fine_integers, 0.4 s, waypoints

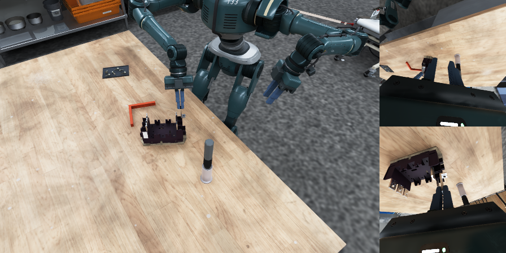R 526 90 928, 36 33 -87, -63 78 4, 4. L 403 393 1047, 25 -29 -92, 77 64 0, 28. Base. Camera 1113 580 1654, -53 -40 -75, -60 80 0
52591,9043,92847,-8803,25129,2757,409,40315,39308,104729,11716,25151,-2295,2784,0,0,0

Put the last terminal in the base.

54991,8839,91647,-9021,24879,2441,0,40332,39299,104807,11684,25023,-2409,2784,11,44,0
